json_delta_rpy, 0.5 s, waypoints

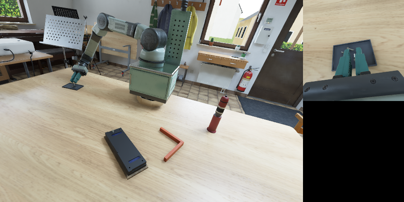R 118 -553 39, 82 14 -56, 17 -99 1, 14. Camera 804 250 458, -84 -25 -49, -35 93 12

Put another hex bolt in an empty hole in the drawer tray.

{"arm": {"position": {"x": -0.4, "y": 0.8, "z": -16.2}, "rotation": {"roll": 0.5, "pitch": 0.2, "yaw": 0.0}}}
